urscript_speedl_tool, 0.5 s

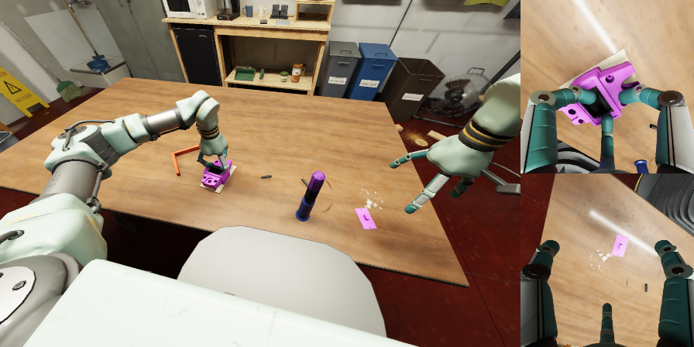R 406 366 251, 0 100 -1, -98 0 22, 142, tips 0 -82 147, 71 41 147, -71 41 147. L -159 501 446, 0 100 0, 37 0 93, 36, tips 0 26 133, 22 -13 133, -22 -13 133. Base. Camera 556, 0 78 63, 100 0 0

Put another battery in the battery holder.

speedl(in_tool([0.000, 0.000, 0.000, 0.00, 0.00, 0.00]), a=5) # right
rq_move(0) # right
set_thumb([0.000, 0.000, 0.000]) # right
set_index([0.000, 0.000, 0.000]) # right
set_middle([0.000, 0.000, 0.000]) # right
speedl(in_tool([0.005, -0.002, -0.091, 0.00, 0.00, 0.00]), a=5) # left
rq_move(192) # left
set_thumb([0.000, 0.000, 0.000]) # left
set_index([0.000, 0.000, 0.000]) # left
set_middle([0.000, 0.000, 0.000]) # left
set_base([0.000, 0.000, 0.000])
